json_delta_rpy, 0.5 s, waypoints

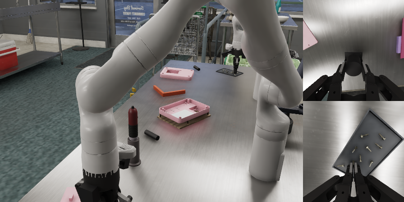R 225 -705 28, 0 0 -100, 13 -99 0, 2. L 412 741 81, 1 0 -100, -99 14 -1, 38. Camera 152 1186 579, 29 -87 -39, -95 -32 0

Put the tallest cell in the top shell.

{"right": {"position": {"x": 0.0, "y": -0.1, "z": 0.1}, "grip": 0.00}, "left": {"position": {"x": 2.0, "y": -39.1, "z": 95.4}, "rotation": {"roll": -0.1, "pitch": 0.5, "yaw": 12.3}, "grip": 0.33}}
